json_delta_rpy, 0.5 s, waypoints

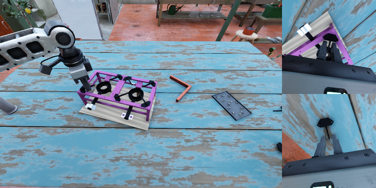R 221 -559 23, -1 0 -100, 94 -33 -1, 20. L 450 224 111, 0 0 -100, 87 49 0, 14. Base. Head 0 50. Camera 117 0 457, 64 0 -77, 0 -100 0

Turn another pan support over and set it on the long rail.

{"right": {"position": {"x": -1.1, "y": -0.3, "z": -13.0}, "rotation": {"roll": 0.0, "pitch": -0.1, "yaw": 0.0}, "grip": 0.00}, "left": {"position": {"x": 0.0, "y": -0.1, "z": 0.0}}, "base": {"forward": -0.1, "left": 0.0, "turn_left": 0.0}}
